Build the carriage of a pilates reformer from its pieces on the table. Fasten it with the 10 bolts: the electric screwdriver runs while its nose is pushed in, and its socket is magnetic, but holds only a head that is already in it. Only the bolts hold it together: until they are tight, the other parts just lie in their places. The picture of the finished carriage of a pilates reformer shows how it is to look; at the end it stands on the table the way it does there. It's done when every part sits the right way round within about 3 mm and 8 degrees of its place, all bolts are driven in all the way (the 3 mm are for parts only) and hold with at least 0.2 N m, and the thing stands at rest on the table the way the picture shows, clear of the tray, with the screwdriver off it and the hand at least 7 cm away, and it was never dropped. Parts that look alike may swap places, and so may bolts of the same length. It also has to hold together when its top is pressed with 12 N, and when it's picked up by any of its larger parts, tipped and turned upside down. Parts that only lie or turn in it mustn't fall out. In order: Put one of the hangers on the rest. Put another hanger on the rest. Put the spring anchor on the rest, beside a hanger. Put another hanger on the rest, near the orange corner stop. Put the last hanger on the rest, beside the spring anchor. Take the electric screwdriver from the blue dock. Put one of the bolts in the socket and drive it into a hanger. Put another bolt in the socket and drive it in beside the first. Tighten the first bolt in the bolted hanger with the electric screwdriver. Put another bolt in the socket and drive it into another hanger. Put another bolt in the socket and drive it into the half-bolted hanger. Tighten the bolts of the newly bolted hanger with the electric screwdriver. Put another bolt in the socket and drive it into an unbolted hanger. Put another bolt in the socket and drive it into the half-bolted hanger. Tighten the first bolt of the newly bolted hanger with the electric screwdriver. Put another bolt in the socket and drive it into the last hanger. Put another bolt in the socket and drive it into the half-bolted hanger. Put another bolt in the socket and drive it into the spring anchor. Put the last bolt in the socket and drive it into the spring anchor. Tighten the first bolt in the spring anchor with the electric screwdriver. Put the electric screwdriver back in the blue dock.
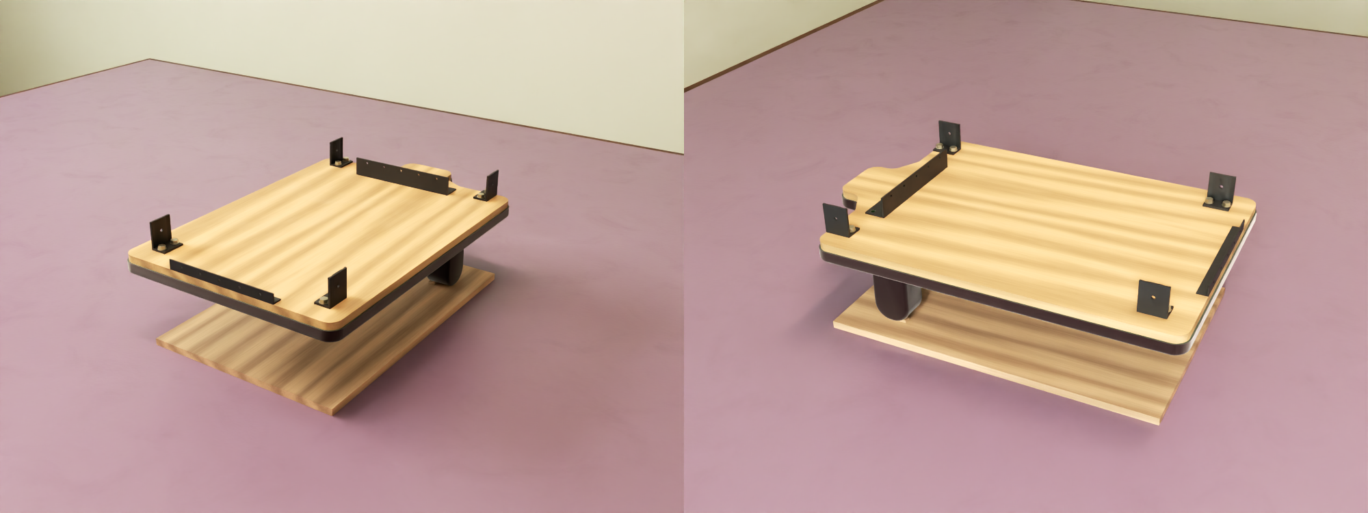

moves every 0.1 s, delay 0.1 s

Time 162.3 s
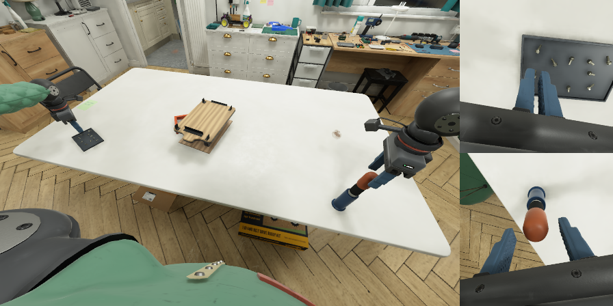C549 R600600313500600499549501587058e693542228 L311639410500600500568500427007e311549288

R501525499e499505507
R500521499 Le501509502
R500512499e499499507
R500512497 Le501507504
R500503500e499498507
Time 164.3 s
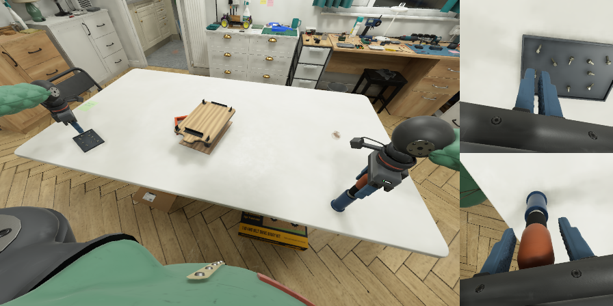C549 R599613313500600499549501587058e694546229 L310640410500600500568500427007e311549288

Re499496506
Le501507503
Re499496506
Le501508503
Re499496506
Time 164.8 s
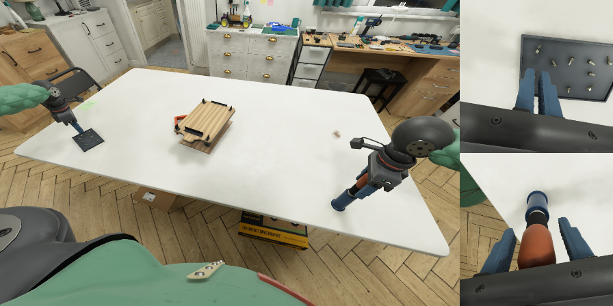C549 R599614313500600499549501587058e694548229 L311641410500600500568500427007e311551288

Le501507503
Re499495506
Le501507503
Re499496506
Le501507503
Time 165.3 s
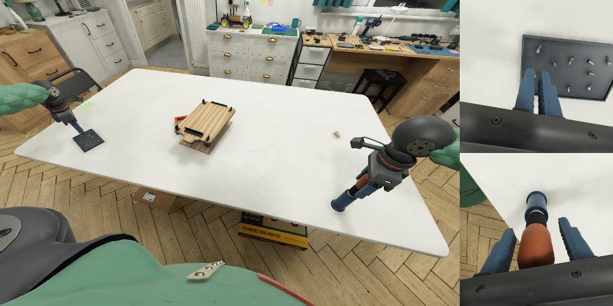C549 R599613314500600500549501587058e694547229 L310640410500600500568500427007e311550288

Re499496506
hold
hold
hold
hold
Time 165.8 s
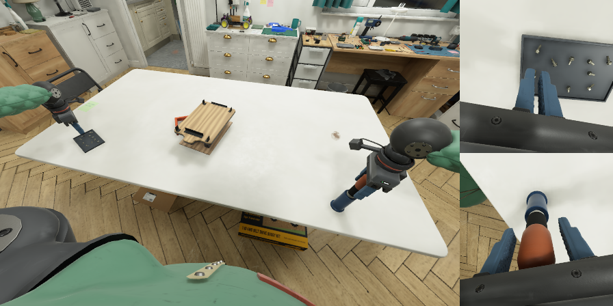C549 R599615313500600499549501587058e693547230 L311642410500600500568500427007e311550289

hold
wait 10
R501499499500500499460 L501500499
R501499499500500499460 L501506500501501500500
R501499499500500500460 L501510500
L501509500500501501500
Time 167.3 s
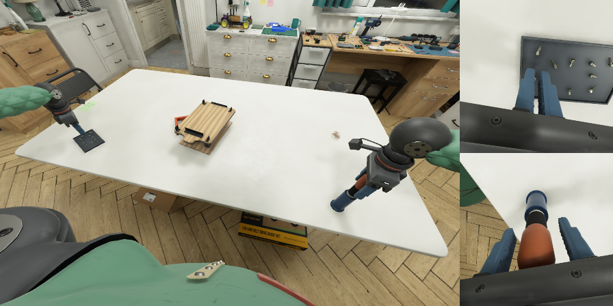C549 R600614313501600499549500587058e693547230 L311643410500600500568500426007e311550289

R501499499500500500463 L501505500
hold
hold
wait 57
L501499498
L500500498
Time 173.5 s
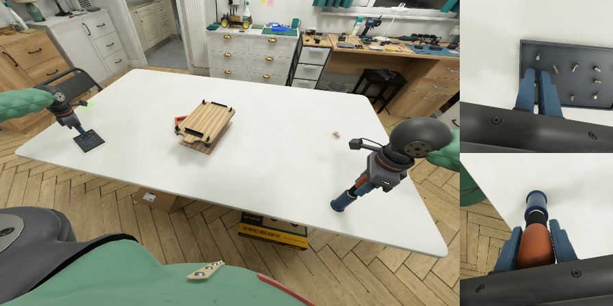C549 R600614313500600499549501587035e694547230 L311646410499600500567501426007e312551290

L500501499
hold
L501500499
L500500499
L501501499
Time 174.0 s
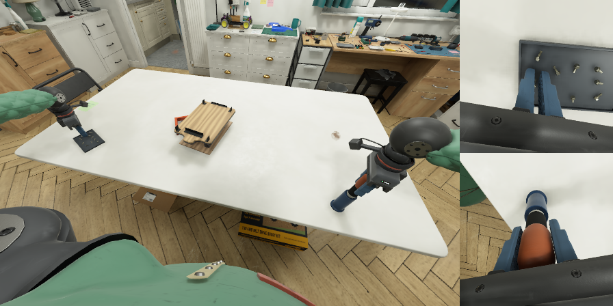C549 R600614313500600499549501587035e694547230 L311647410499600500567501426007e312551290

L501498499
hold
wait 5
L500498499500500500493
hold
hold
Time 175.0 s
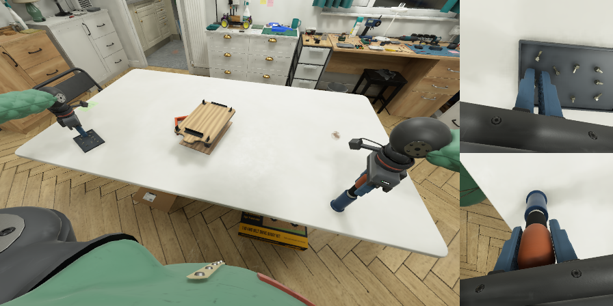C549 R600614313500600499549501587035e693547230 L311647410499600500567501426002e312551290

hold
hold
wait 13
R501497499 L501495499
R501493499 L502491500
R500486500 L508486499500497499500
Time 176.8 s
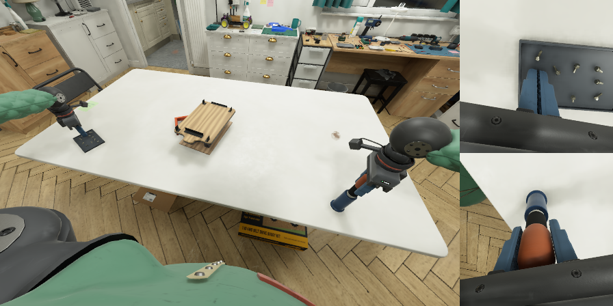C549 R600614313500600499549501587035e693547230 L311647410499600500567501426002e312551290

R500477500 L514482497500492497500
R500467499 L525481496500487495500
R500459499 L537480495500481494500
R497456501 L547481494499476492500
R491457504500500501500e497483517 L553483494498474491500
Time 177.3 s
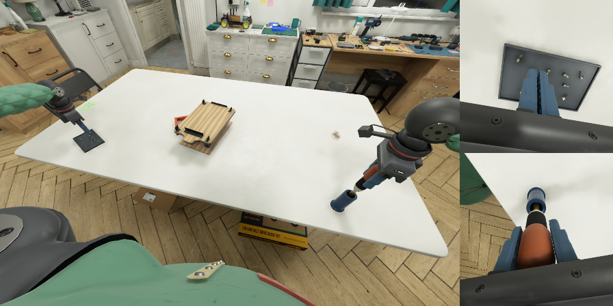C549 R599601314501600499549500587035e693544229 L321639409505600501580497440002e311549287

R482464511500500503500 L557486495497472490500
R473473518499500504500 L557487495496472490500
R465482523499500504500 L555486495495472489500
R458488526500500505500 L555485494495472489500
R456490527500500506500e484489558 L554484492494473490500
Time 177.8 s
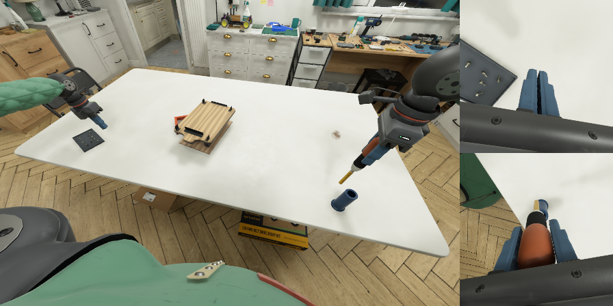C549 R588583321496600498549504587035e690535246 L350631407521598502597479487002e310548286

R456490528500500506500 L555483491493473490500e501499505
R456491528500500506500e478491555 L555484492492473489500
R455492529500500506500 L556486492490473489500
R456489530500500506500 L554485494490474489500
R455491530500500506500e472496551 L556486494489474489500
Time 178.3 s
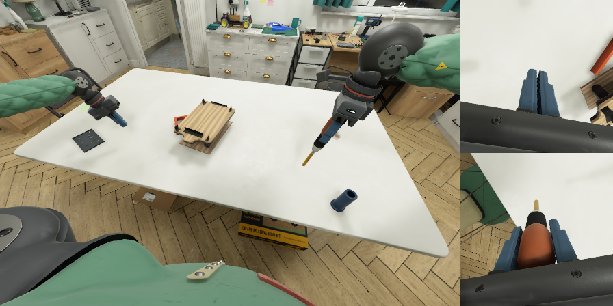C549 R564579337486599497549509587035e680530275 L379624402537593504585464539002e311548286

R454490530500500506500 L557486494488474489500
R455490529500500506500 L556486493488476489500
R454490529500500506500e468499545 L555485492487476489500
R454491528500500506500 L555484492486477489500
R454490528500500506500 L552484494486479490500
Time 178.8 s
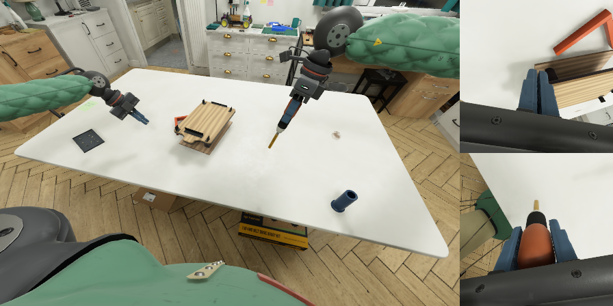C550 R539575353476597496547516587035e665528299 L409618399552585505550465579002e312550291

R456491528500500506500e466502538 L547486496487481490500
R455489529500500506500 L545486496487482491500
R456487529500500506500 L540487495488484492500
R457488529500500506500 L536488494489486493500
R458489530501500505500e462503530 L534488494490487493500
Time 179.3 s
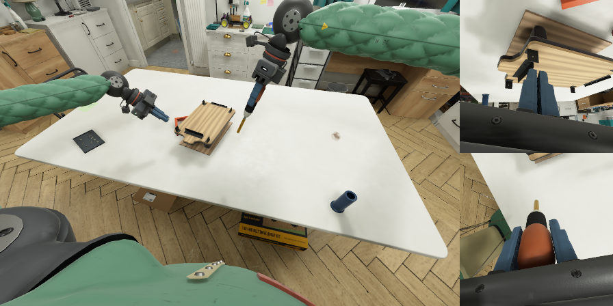C550 R515572369466594494545521587035e648529318 L434612396564576505513482597002e316554299

R462491528501501505500 L529490496491489494500e507506516
R464491525500501505500 L525492497492491495500
R466491523500500505500 L519492498494493496500
R468494521500500504500 L513497497496495497500
R471493520501500504500 L507497498
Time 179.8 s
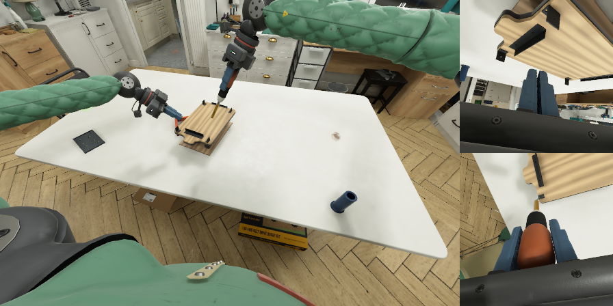C550 R495568383459591494544526586035e630529332 L447609395570571506494497600002e318556304

R474494517501500504500
R477496515500500504500 L501498499500500500500
R478497513500500503500
R480502511500500502500 L501498499
R481507508500501502500
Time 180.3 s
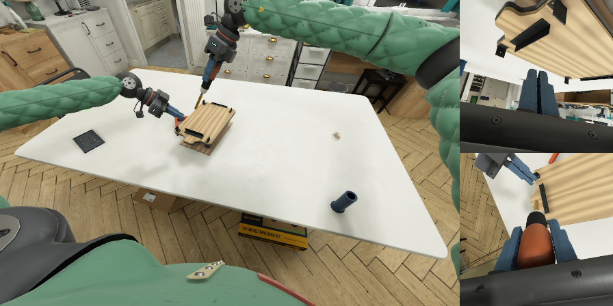C550 R479566394453588493541529586035e617532339 L450608395571570507491500600002e319557304

R484512504
R488513500501500501500
R492512498
R495508498
R498503499
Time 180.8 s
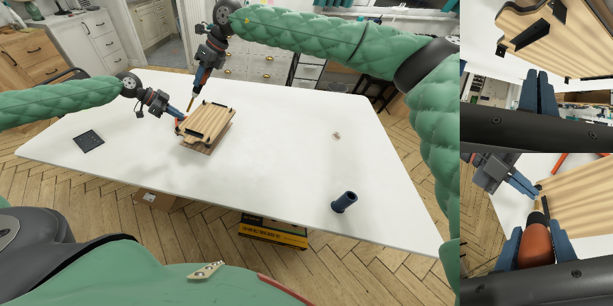C550 R471573396451587494541529586035e611536342 L450608394571570507491500600002e319557304

hold
hold
hold
hold
hold
hold
hold
hold
R501498498
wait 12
R500498499
R497499499
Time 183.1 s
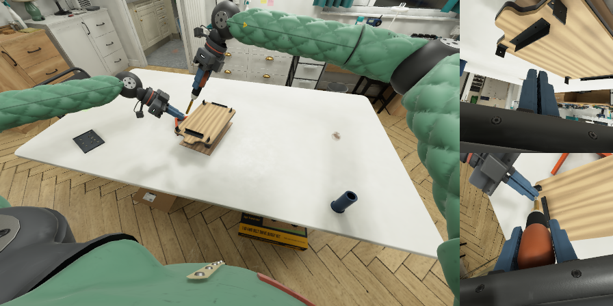C550 R470574396451587494541529586035e610537342 L450608394571570507491500600002e319557304

R496501499
R496502499
R498501499
R499500499 L501497498
R499500498
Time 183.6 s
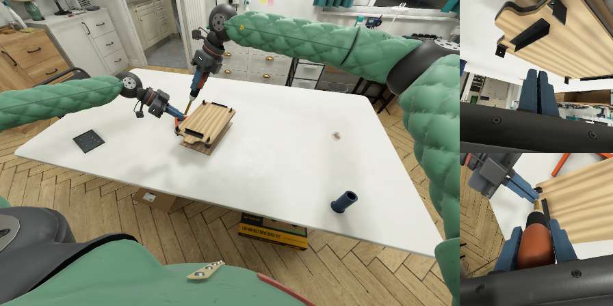C550 R468576397451587494541529586035e609537343 L450608394571570507491500600002e319557304

R498500498
hold
R499499497
R501499497
hold
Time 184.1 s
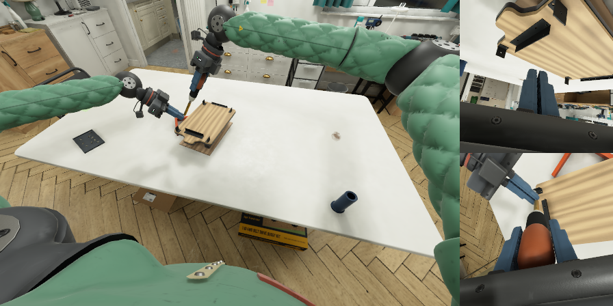C550 R467576397451587494541529586035e608537343 L450608394571570507491500600002e319557304

R501500499
hold
R500499499
L501497499
R499500498
R497502497
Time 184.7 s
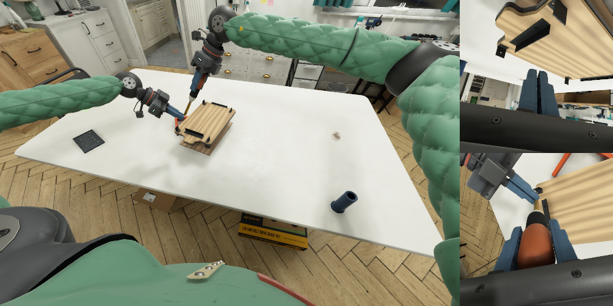C550 R468577397451587494541529586035e608538343 L450608394571570507491500600002e319557304

R497504497
R498503498
hold
hold
hold
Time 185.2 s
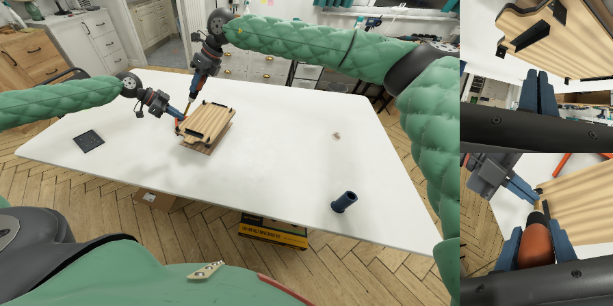C550 R467578397451587494541529586035e608538344 L450608394571570507491500600002e319557304

R501497498
R501496498
R501497498
hold
hold
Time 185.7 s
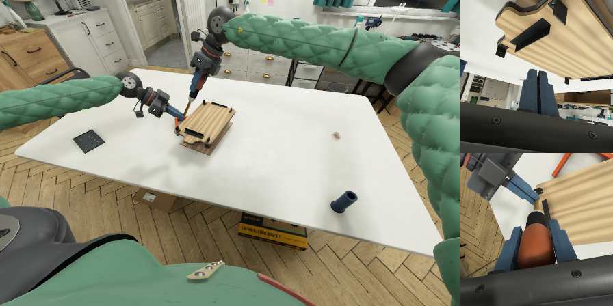C550 R467577396451587494541529586035e608538344 L450608394571570507491500600001e319557304

hold
hold
hold
hold
hold
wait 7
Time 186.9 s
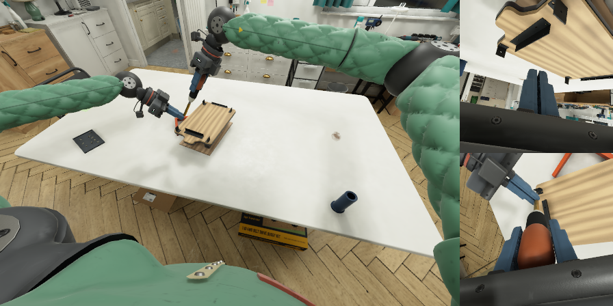C550 R467577396451587494541529586035e608538343 L450608394571570507491500600001e319557304

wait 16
L501499499500500500514
L501499499500500500508
hold
hold
hold
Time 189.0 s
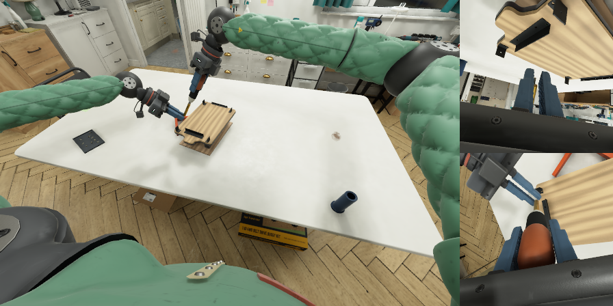C550 R467577396451587494541529586035e608538344 L450608394571570507491500600008e319557304

hold
R501496499 L500498499
R503494499 L496497499
R505493497500500498500 L490497498500499501500
R507493491501500494500 L481498498499498502500
R507496484501500489500 L471500499497497504500
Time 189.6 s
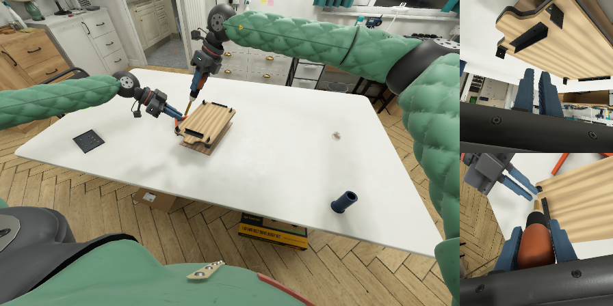C550 R468576396453588494542528586035e608537343 L447608394571570507490500600008e318556303

R508501476502500481500 L460504500495496506500
R509508471502500476500 L453508501495495507500
R508512470503500475500 L450510502494494509500
R506515472502500477500 L447511503493493510500
R505514479502500484500 L449511502494493510500
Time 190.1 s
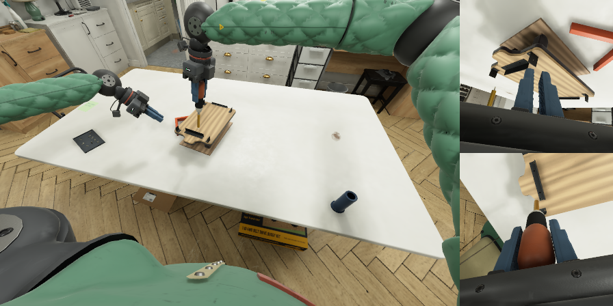C550 R472580383489599497548508587035e600520344 L424612396561579506481507598008e314551293

R504512486501500490500 L448512502494493510500
R503508493500500495500 L450512503494493510500
R501506497 L448512504494492510500
L447511504495492511500
L446511503496492511500
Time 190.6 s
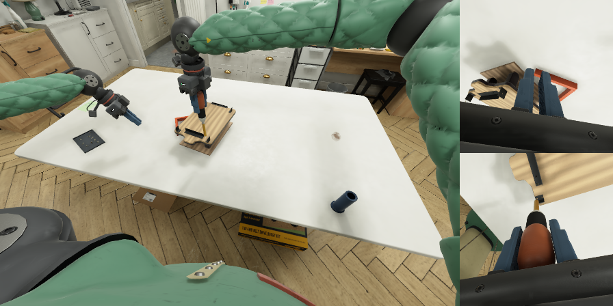C550 R473586378502600498549501587035e593515345 L395619398545589504465513593008e312548286

R501497498 L448510502496492510500
L449510502496492510500
L448510503496491510500
L449510503496491510500
L450510502497492510500
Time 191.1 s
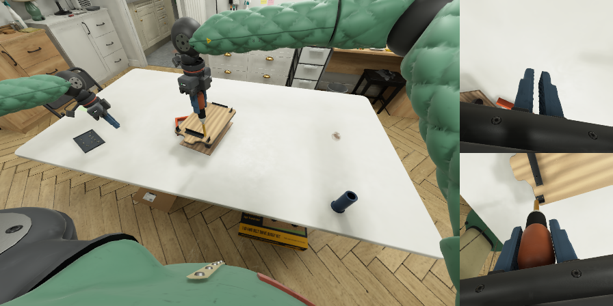C550 R473586378502600498549501587035e594515345 L367626400528596503449513585008e311545282

L450511502497492510500
L453509502498492510500
L456508502498492509500
L459507501499493508500
L463506501499494508500
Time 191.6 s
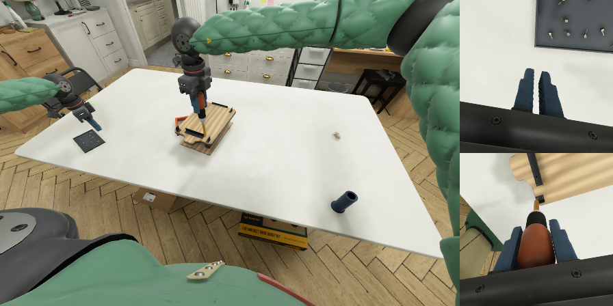C550 R473586378502600498549501587035e594515345 L343631402513599501436508577008e311544281

L466505500499495507500
L470506500499496506500
L476508500500496505500
L482510500500497504500
L488511500500498503500
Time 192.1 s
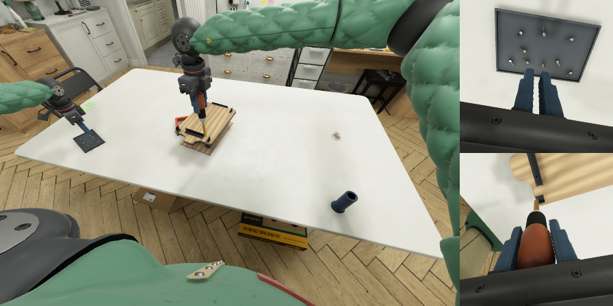C550 R473586378502600498549501587035e594515345 L325637403501600500429501570008e311544281

L494511500
L498508499
L500505499
hold
hold
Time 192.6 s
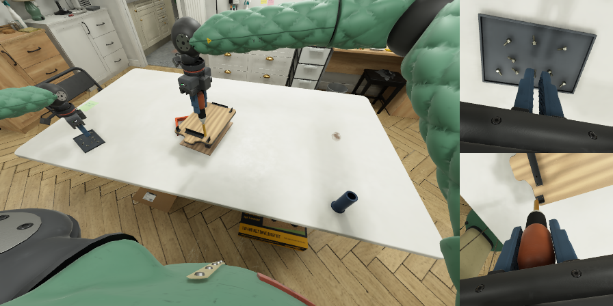C550 R473586378502600498549501587035e594515345 L322642403499600500428500569008e311546283

hold
hold
hold
hold
hold
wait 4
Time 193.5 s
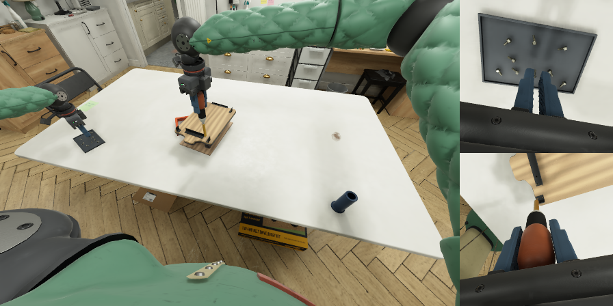C550 R473586378502600498549501587035e594515345 L322642403499600500428500569008e311546283

hold
R501500499
R503504499
R503508499
R502509500
R502508499
R502505498
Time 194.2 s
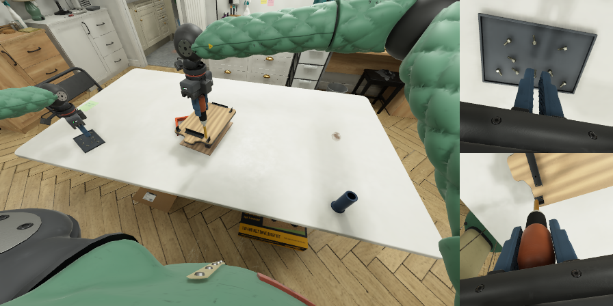C550 R474589378502600498549501587035e594517345 L322642403499600500428500569008e311546283

R501503498
R500501498
R500500498
R500499499
hold
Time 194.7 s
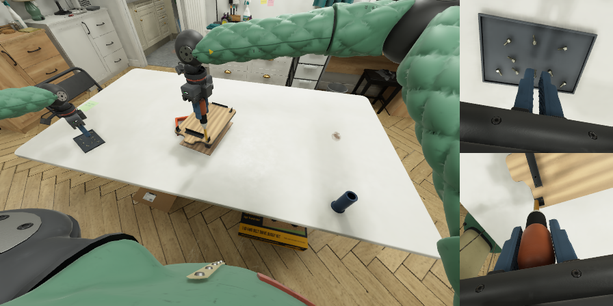C550 R474593378502600498549501587035e594519345 L322642403499600500428500569008e311546283

R501498498
R502498498
R503498498
R502498499
R501498501
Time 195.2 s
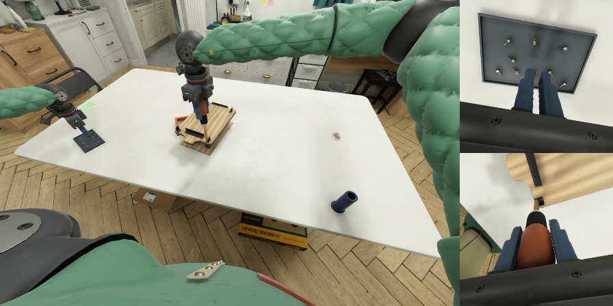C550 R474593378502600498549501587035e595519345 L322642403499600500428500569008e311546283

R500498500
R499498498
hold
hold
R501498498
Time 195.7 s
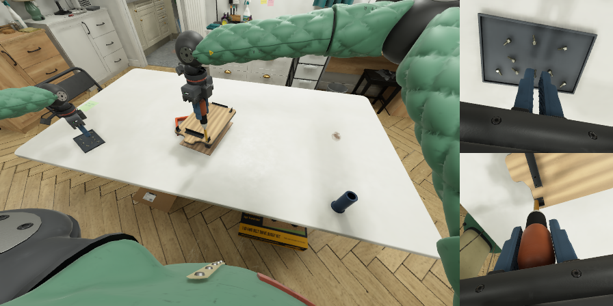C550 R474593378502600498549501587035e594519345 L322642403499600500428500569008e311546283

hold
hold
hold
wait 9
R500499499
R500500499
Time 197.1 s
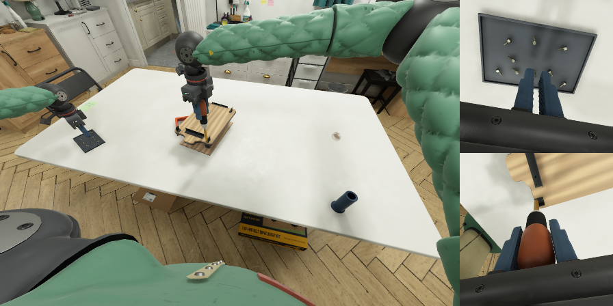C550 R474593378502600498549501587035e594519345 L322642403499600500428500569008e311546283

R500500498
hold
R502498498
R502498500
hold
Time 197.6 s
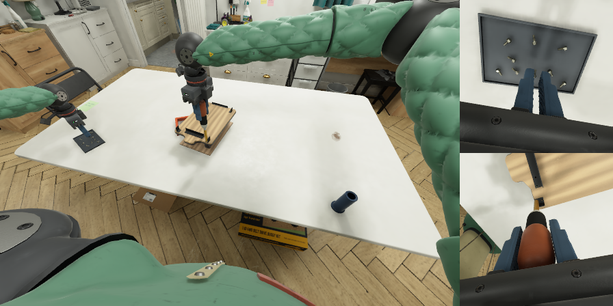C550 R474594378502600498549501587035e594519345 L322642403499600500428500569008e311546283

R500498500
R499498499
R499498498
R500498497
R502498497
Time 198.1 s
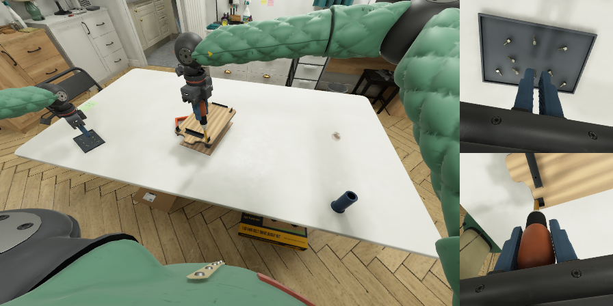C550 R474594378503600498549500587035e594519346 L322642403499600500428500569008e311546283

R502498498
R501498499
hold
hold
hold
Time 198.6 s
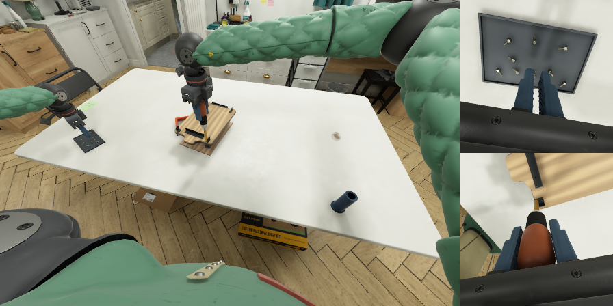C550 R474594378502600498549501587035e594519346 L322642403499600500428500569008e311546283

hold
hold
hold
R501498499
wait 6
R501499499
R501500499
R501502499
R501504499
R501505498
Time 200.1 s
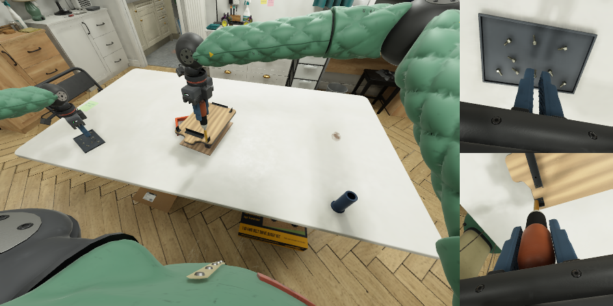C550 R474594378502600498549501587035e594520346 L322642403499600500428500569008e311546283

R501504498
R501504499
hold
R502503498
R502503498
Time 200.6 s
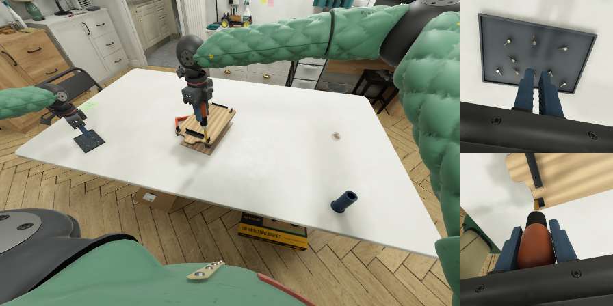C550 R474596379502600498549501587035e594520346 L322642404499600500428500569008e311546283

hold
R501503498
hold
hold
hold
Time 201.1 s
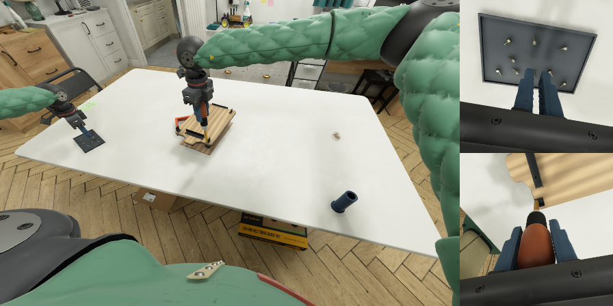C550 R474596379502600498549501587035e594521346 L322642404499600500428500569008e311546283

hold
hold
R501502498
hold
hold
